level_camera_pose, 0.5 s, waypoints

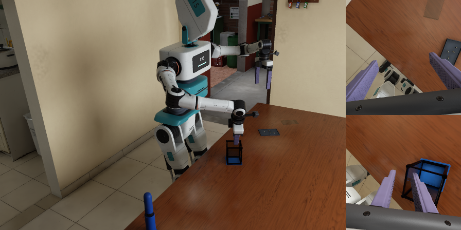R 288 828 1490, 4 89 46, -8 46 -89, 34. L 541 700 1968, 0 100 0, 35 0 -94, 110. Base. Camera 1700, -2 41 91, 100 5 0
R572707622504589546492546411034 L635675742500600500535500406110 B500500500

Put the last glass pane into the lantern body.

R572704620504590543492543410034 L639679739500600498544499410090
